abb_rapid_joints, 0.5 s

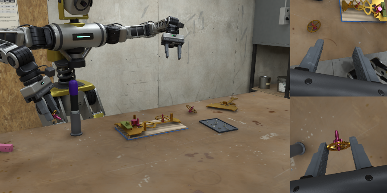R joints 104 72 -114 88 -69 62 -25, 487 -382 142, 24 32 -92, 58 -80 -12, 39. L joints 74 95 -63 118 -68 63 -11, 406 329 263, 45 -45 -77, -57 -81 14, 52. Torso joints 370. Base. Camera 1382 -829 450, -69 68 -25, 70 71 -1
T_ROB_R: MoveAbsJ [104.0,72.4,-113.8,88.2,-69.2,61.7,-25.4], vmax, fine, tool0;
T_ROB_R: g_MoveTo 38.5;
T_ROB_L: MoveAbsJ [74.5,94.9,-63.0,117.9,-68.2,62.9,-11.0], vmax, fine, tool0;
T_ROB_L: g_MoveTo 52.2;
Set_torso [369.7];
Set_base [0.0,0.0,0.0];

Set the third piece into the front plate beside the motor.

T_ROB_R: MoveAbsJ [106.3,65.5,-107.0,92.4,-58.2,69.5,-32.7], vmax, fine, tool0;
T_ROB_R: g_MoveTo 28.5;
T_ROB_L: MoveAbsJ [69.1,90.8,-69.2,118.2,-55.8,47.0,-32.0], vmax, fine, tool0;
